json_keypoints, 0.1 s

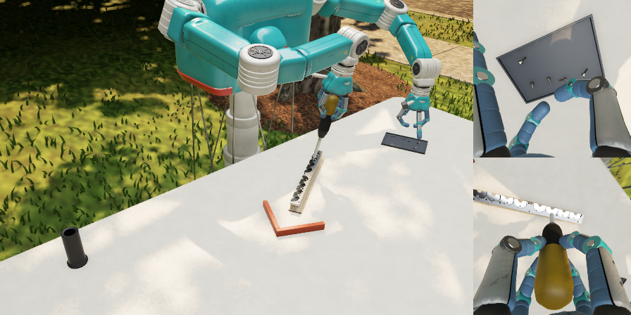R 370 2 217, -15 -5 -99, 9 99 -6, 26, tips 0 -19 123, 20 0 123, 0 21 123, -19 0 123. L 443 405 61, 1 -3 -100, -72 -69 2, 13, tips 0 13 111, 95 0 110, 0 -13 111, -96 0 109. Base. Camera 1002 -911 734, -64 56 -53, 66 75 0
{"right": {"points": [387.7, 7.7, 335.9, 367.7, -21.2, 218.9, 371.7, 24.8, 216.0], "thumb": [0.0, -19.1, 123.1], "index": [20.5, 0.0, 122.5], "middle": [0.0, 20.6, 123.1], "ring": [-19.4, 0.0, 122.7]}, "left": {"points": [441.3, 409.0, 181.3, 430.7, 393.4, 61.6, 454.4, 416.1, 61.1], "thumb": [0.0, 12.9, 110.7], "index": [94.8, 0.0, 109.8], "middle": [0.0, -13.3, 110.8], "ring": [-96.1, 0.0, 108.6]}, "base": [0.0, 0.0, 0.000]}

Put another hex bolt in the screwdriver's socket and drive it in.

{"right": {"points": [387.1, 7.7, 330.1, 367.9, -13.9, 212.6, 370.6, 17.4, 210.6], "thumb": [-1.0, 4.8, 109.2], "index": [-8.8, -1.0, 104.4], "middle": [-7.0, -14.5, 99.2], "ring": [13.7, 0.0, 100.6]}, "left": {"points": [446.1, 413.9, 161.4, 434.6, 401.5, 41.5, 457.9, 424.7, 41.3], "thumb": [0.0, 13.0, 110.8], "index": [96.9, 0.0, 107.8], "middle": [0.0, -12.5, 110.8], "ring": [-96.0, 0.0, 108.7]}}
